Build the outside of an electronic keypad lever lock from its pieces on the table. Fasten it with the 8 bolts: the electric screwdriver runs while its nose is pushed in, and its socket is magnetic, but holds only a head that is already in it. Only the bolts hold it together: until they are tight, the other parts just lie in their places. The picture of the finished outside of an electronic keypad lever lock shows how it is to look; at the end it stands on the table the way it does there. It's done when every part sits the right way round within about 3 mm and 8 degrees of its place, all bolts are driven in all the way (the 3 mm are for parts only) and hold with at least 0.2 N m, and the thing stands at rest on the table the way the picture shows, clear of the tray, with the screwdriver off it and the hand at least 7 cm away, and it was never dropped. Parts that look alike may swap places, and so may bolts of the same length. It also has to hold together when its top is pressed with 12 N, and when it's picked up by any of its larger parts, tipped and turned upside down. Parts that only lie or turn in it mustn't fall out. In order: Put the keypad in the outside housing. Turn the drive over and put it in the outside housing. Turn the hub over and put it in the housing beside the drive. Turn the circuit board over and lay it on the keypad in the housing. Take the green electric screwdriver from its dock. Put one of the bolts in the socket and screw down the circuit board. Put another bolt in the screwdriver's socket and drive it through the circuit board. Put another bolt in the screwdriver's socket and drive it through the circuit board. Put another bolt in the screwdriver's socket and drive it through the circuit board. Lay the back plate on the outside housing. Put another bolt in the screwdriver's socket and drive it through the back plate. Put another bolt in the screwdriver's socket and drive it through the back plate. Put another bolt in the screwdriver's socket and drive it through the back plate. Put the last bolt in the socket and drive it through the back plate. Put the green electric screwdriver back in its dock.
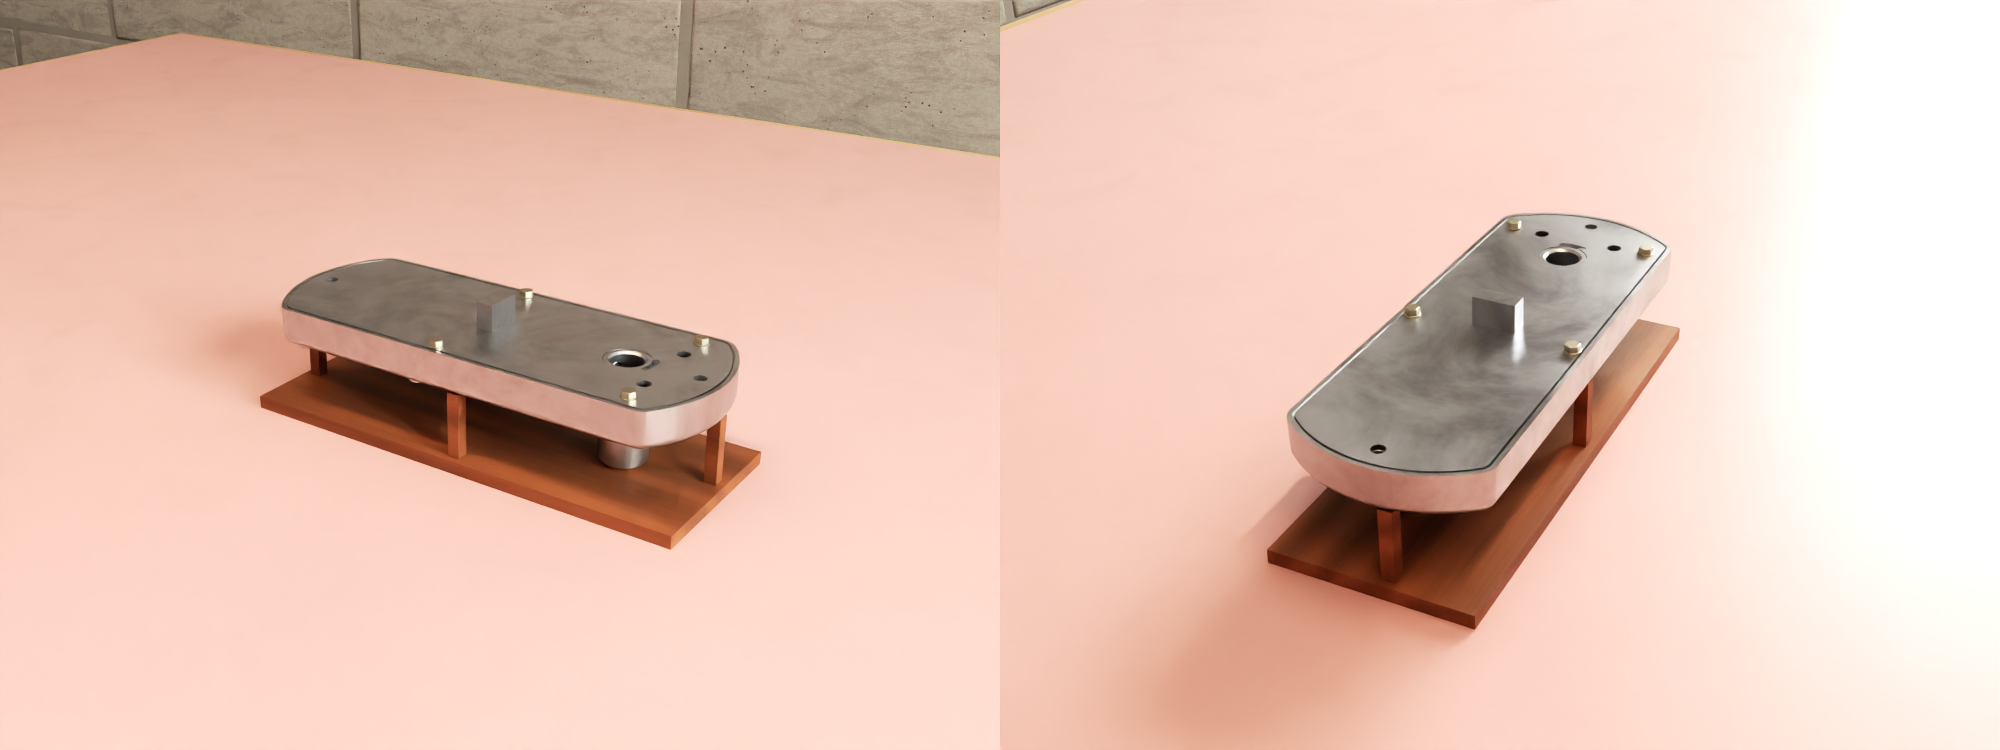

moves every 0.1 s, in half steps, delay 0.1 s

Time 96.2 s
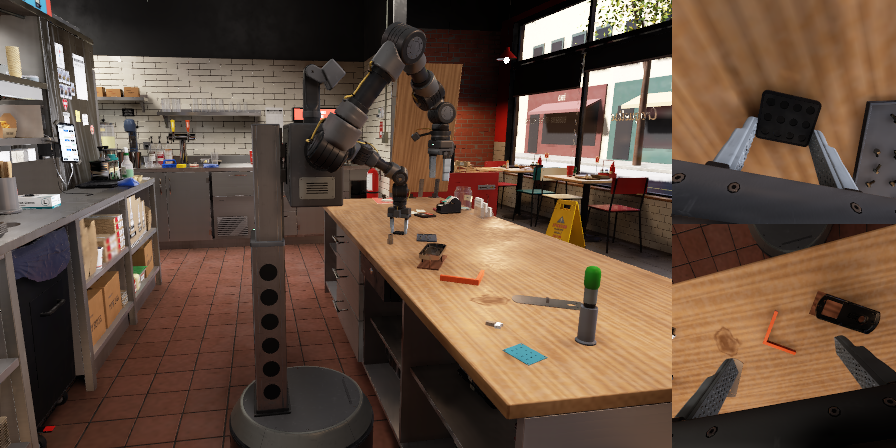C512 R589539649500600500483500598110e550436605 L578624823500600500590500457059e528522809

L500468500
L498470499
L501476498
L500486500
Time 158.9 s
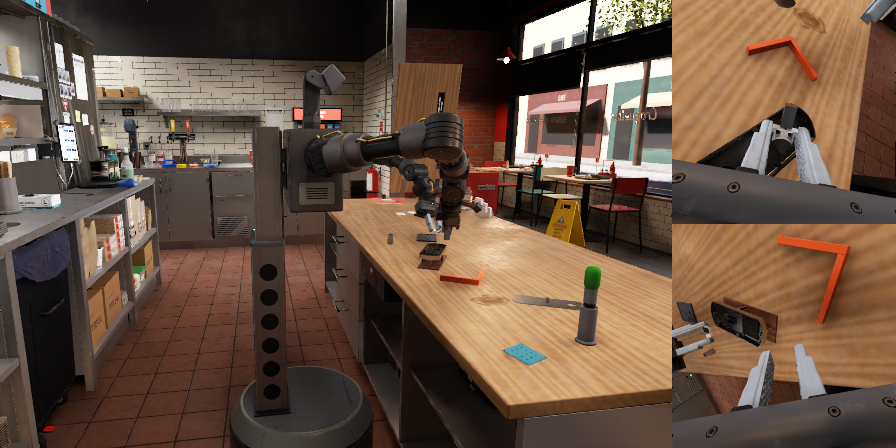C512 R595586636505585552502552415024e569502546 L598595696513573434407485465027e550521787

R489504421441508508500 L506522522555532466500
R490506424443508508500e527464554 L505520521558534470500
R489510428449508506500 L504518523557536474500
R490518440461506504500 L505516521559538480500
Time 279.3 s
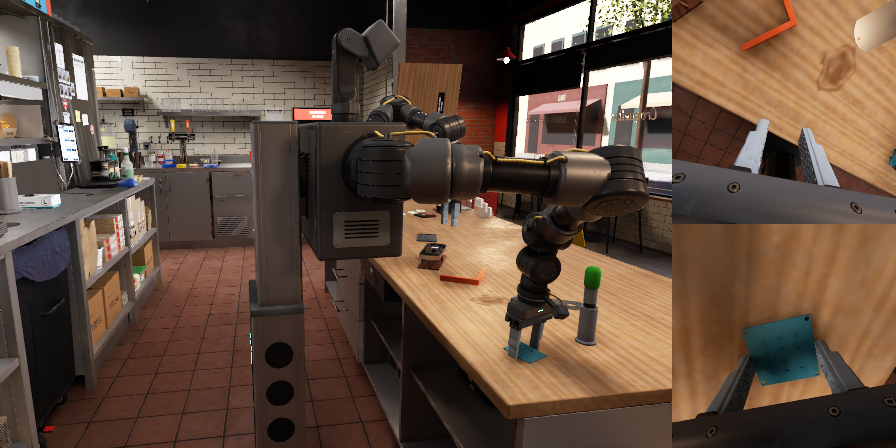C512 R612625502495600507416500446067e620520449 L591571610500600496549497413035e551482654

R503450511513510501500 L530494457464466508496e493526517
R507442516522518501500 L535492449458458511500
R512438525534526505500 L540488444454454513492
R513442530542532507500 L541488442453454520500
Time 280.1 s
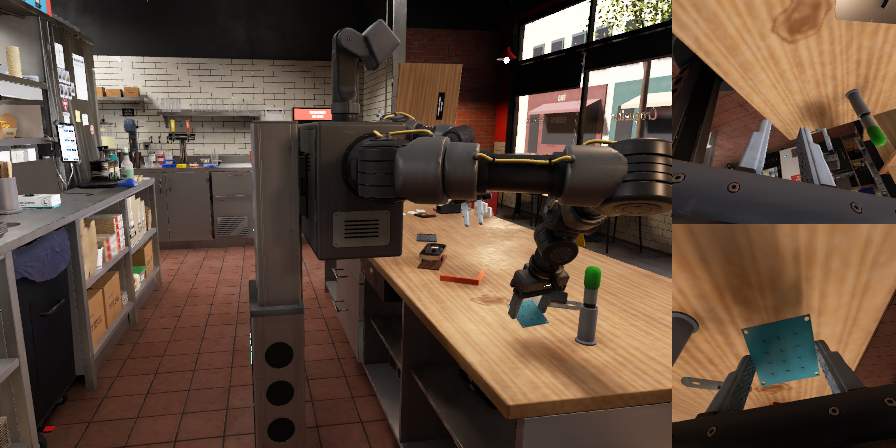C512 R616603512498587549402509480067e615516424 L606567590497581442590477462026e551497659

R513434539555532521500e463540427 L542486445452464538500
R514434537555530524500 L543486446451466539500
R518434537555528528500 L542484448452470542496
R517438535554526530500 L540484449453474545500
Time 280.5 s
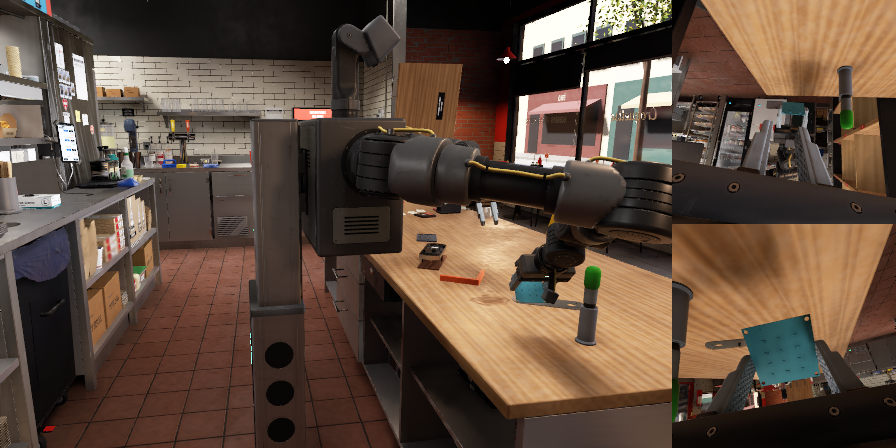C512 R619590519501564577400497504067e608523409 L614563579495557418599494490022e555508658

R518434533556522531500 L540480449453478545500
R515432531556518531500e477554480 L540480449453482547500
R514434533555514533500 L540480449455486548497
R513434535553512532500 L538482448456490547507
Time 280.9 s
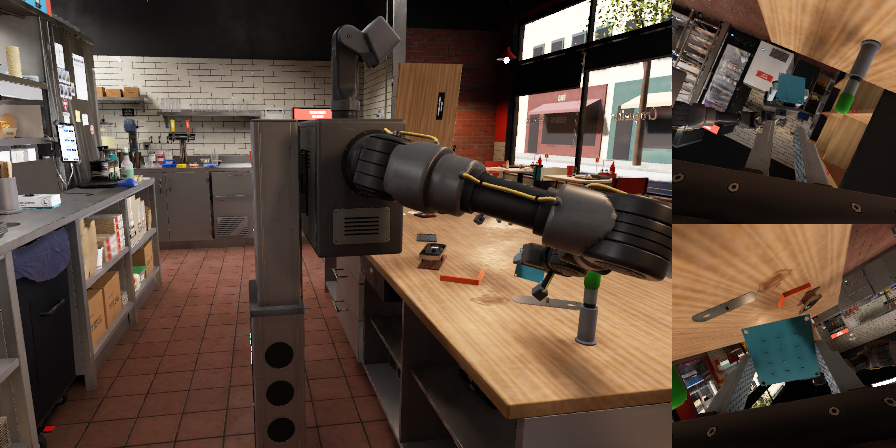C512 R622577526503532595405472512067e603533402 L622560569494527404597525501019e559525654

R513442539547510530500 L532484447463494539500
R509454546538506523500 L525490443472496530500
R506470551525502516500 L514492441483498518500
R503482552514500508500e519522545 L506496444491498509500
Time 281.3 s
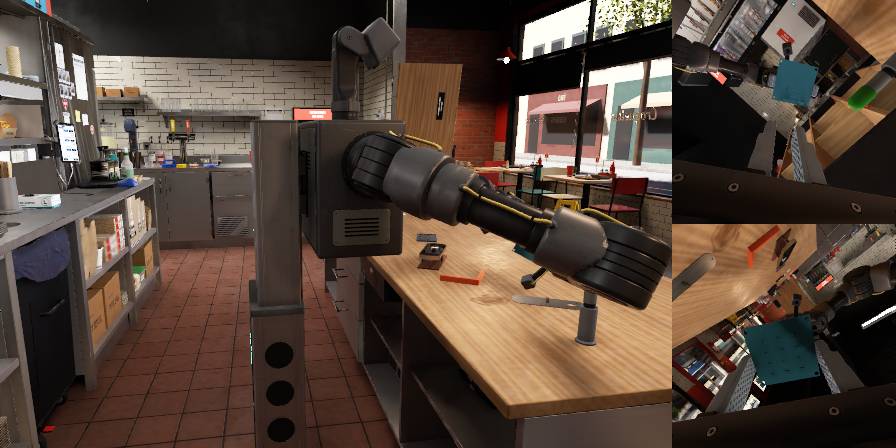C512 R625566534505504600412452506067e601544405 L628557558494503400587548496019e564540646

R502492542 L499498456496500503503
R500496530 L497500469
R500502516 L498500483500498500496
R500502509 L497500489
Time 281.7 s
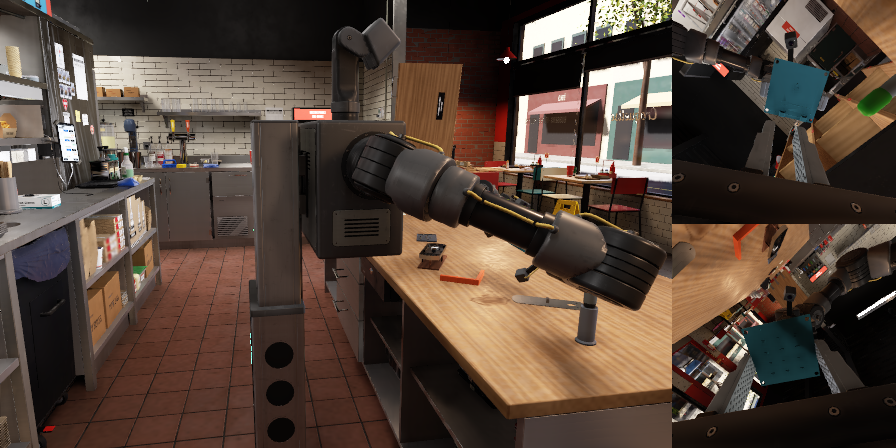C512 R625564541505500600413450504067e605547413 L628557550494500400586550495022e566545642

hold
R501500503
hold
hold
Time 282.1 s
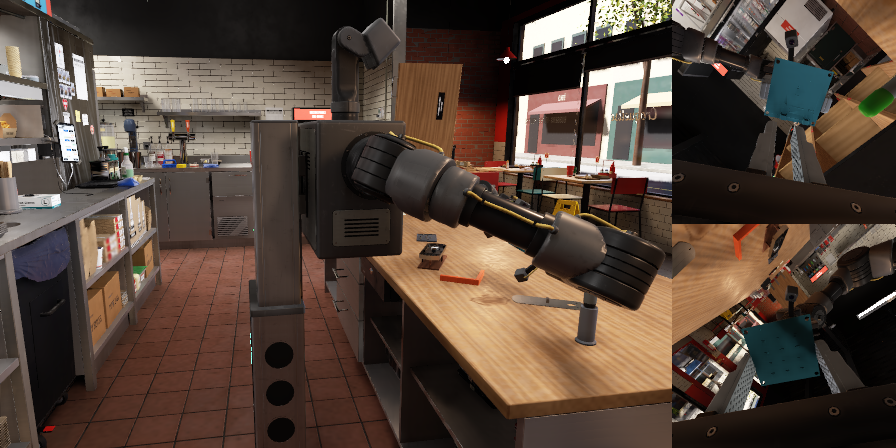C512 R625565542505500600413450505067e605547414 L628557550495500400586550496018e566546642

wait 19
L499500497
L498500492
L496500486
L495498479501498498500
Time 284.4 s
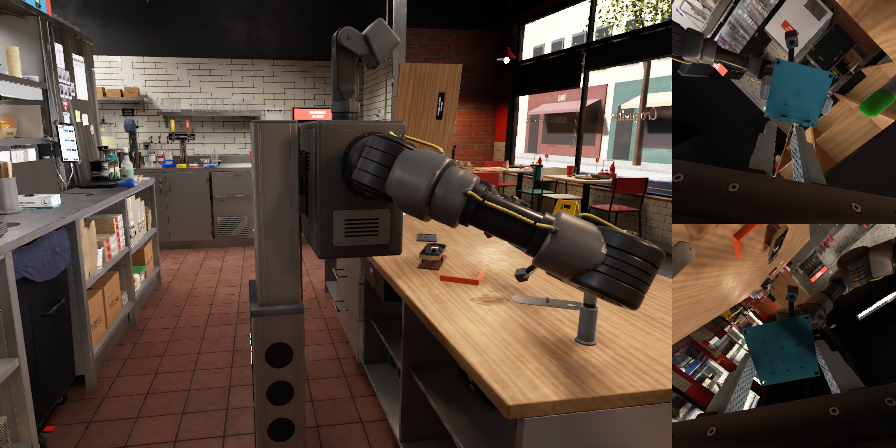C512 R625565542505500600413450505067e605547414 L628557549495500400586550496018e566546641

L495498472e501502498
L495498472
L496500477
L498498483
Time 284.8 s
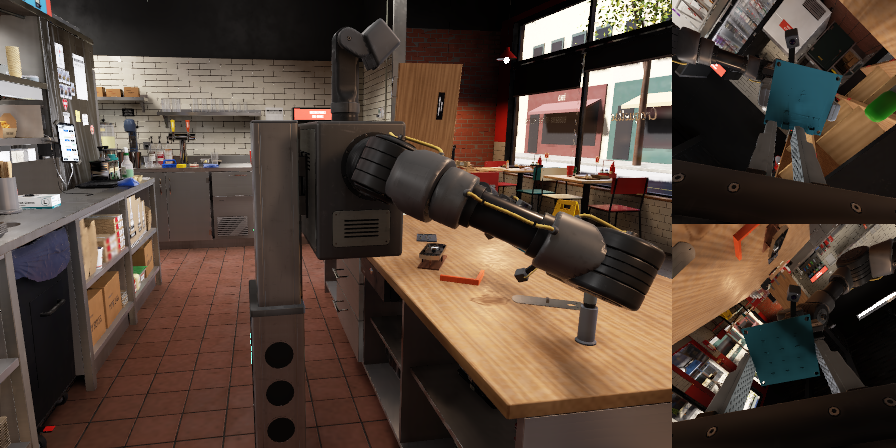C512 R625565542505500600413450505067e605548414 L627557544496501400587550497018e566547641

L500500491
L500500496
hold
hold
L500500500500500500482
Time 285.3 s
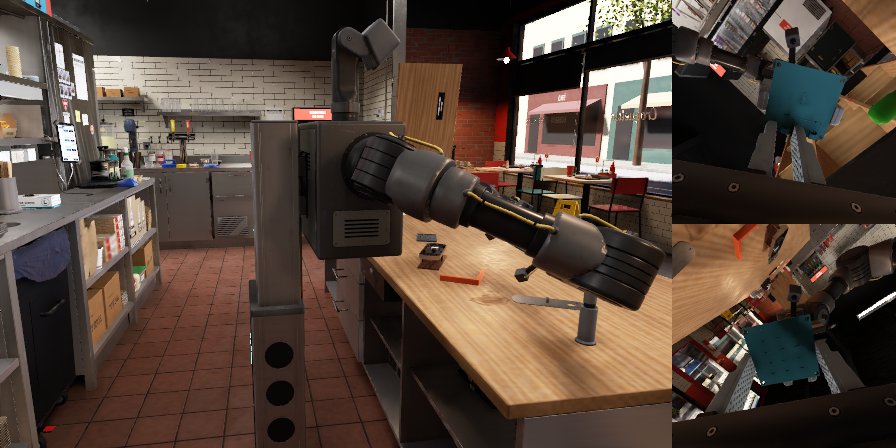C512 R625565542505500600413450505067e605548414 L627557542496501400587550497018e567547640

hold
hold
hold
hold
